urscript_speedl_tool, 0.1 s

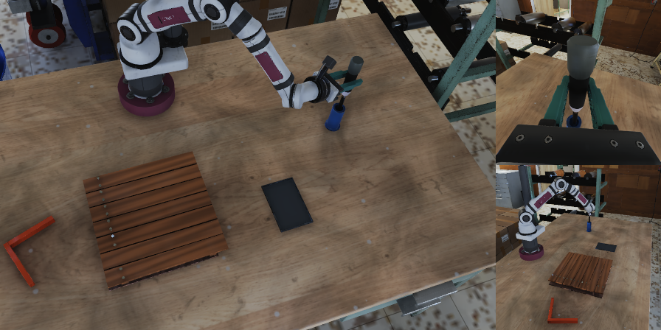R 374 996 912, 76 31 57, 60 0 -80, 30. Camera 1210, 7 85 52, 100 -8 0

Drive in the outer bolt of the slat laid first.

speedl(in_tool([0.094, 0.044, -0.068, -0.10, 0.06, -0.03]), a=5)
rq_move(255)
